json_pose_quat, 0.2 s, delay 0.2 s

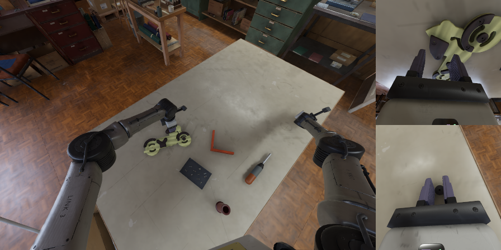R 423 -875 24, 23 -79 -57, -96 -29 1, 21. L 587 -14 67, 0 3 -100, -98 -18 -1, 53. Base. Head -16 62. Camera 222 -17 732, 45 -13 -88, -27 -96 0
{"right": {"position": [0.423, -0.875, 0.024], "rotation": [0.279, 0.711, -0.528, 0.370], "gripper": 0.021}, "left": {"position": [0.587, -0.014, 0.067], "rotation": [0.012, -0.769, 0.639, 0.007], "gripper": 0.053}, "base": [0.000, 0.000, 0.000], "head": [-0.275, 1.082]}

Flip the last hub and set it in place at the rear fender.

{"right": {"position": [0.424, -0.861, 0.061], "rotation": [0.266, 0.716, -0.535, 0.361], "gripper": 0.009}, "left": {"position": [0.587, -0.014, 0.066]}}
